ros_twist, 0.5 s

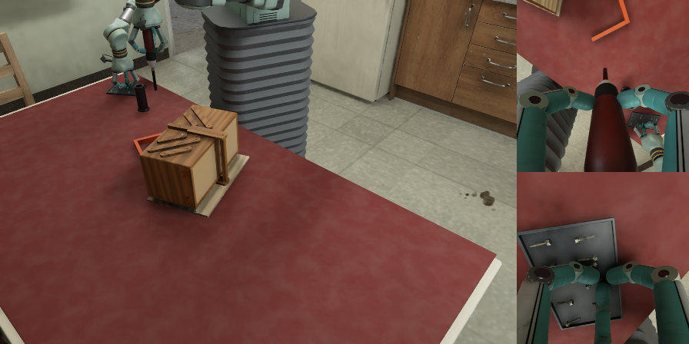R 528 -252 6, -2 -10 -99, -93 -35 5, 11, tips 0 -13 132, 12 7 132, -12 7 133. L 449 145 296, 3 1 -100, 99 16 3, 27, tips 0 26 132, 17 -8 131, -17 -8 131. Base. Camera 627 1545 835, -29 -74 -61, -93 38 -1

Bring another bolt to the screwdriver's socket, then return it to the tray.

right_twist: {linear: {x: 0.000, y: -0.002, z: -0.009}, angular: {x: 0.00, y: 0.00, z: 0.00}}
right_gripper: {position: 0.008}
right_thumb: {thumb_x: 0.000, thumb_y: 0.002, thumb_z: -0.002}
right_index: {index_x: -0.004, index_y: -0.002, index_z: -0.002}
right_middle: {middle_x: 0.005, middle_y: -0.003, middle_z: -0.003}
left_twist: {linear: {x: -0.001, y: 0.001, z: 0.000}, angular: {x: 0.00, y: 0.00, z: 0.00}}
left_gripper: {position: 0.012}
left_thumb: {thumb_x: 0.000, thumb_y: 0.000, thumb_z: 0.000}
left_index: {index_x: 0.000, index_y: 0.000, index_z: 0.000}
left_middle: {middle_x: 0.000, middle_y: 0.000, middle_z: 0.000}
cmd_vel: {linear: {x: 0.000, y: 0.000}, angular: {z: 0.000}}
